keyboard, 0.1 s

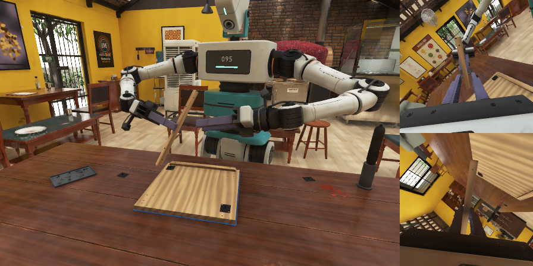R -81 212 706, 78 21 -59, 43 50 75, 19. L 11 195 673, -90 21 38, 43 50 75, 32. Base. Camera 440, 0 31 95, 100 -1 0

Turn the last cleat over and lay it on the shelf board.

R> d2 s1 x19 L> d2 B -1 0 0.4
